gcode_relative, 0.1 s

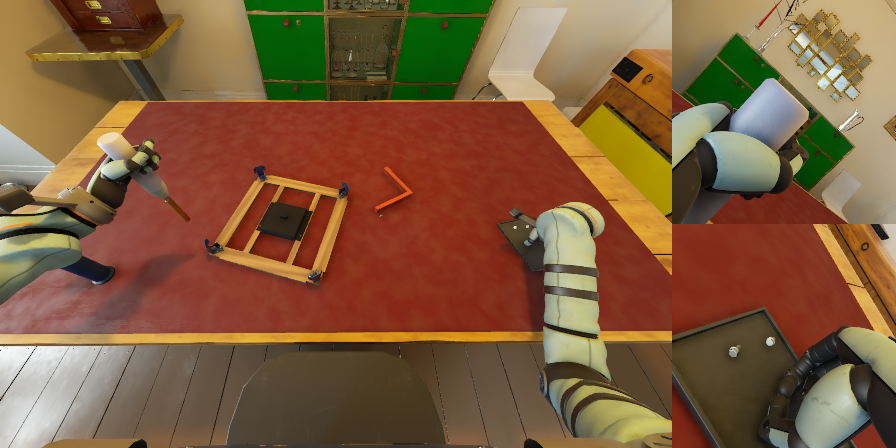R 462 -529 -1, 0 0 -100, 50 -87 0, 0, tips 15 32 89, 16 46 90, 5 37 61. L 466 282 291, 35 -94 5, -94 -35 -4, 0, tips 30 -55 86, 16 -29 61, 5 -27 60. Base. Head 0 46. Camera 167 1 540, 55 0 -84, 0 -100 0

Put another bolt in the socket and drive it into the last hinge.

T1 M100 (thumb) 0.5 1.0 -0.6
T1 M100 (index) -0.1 -1.0 0.2
T1 M100 (middle) 0.0 0.0 -1.1
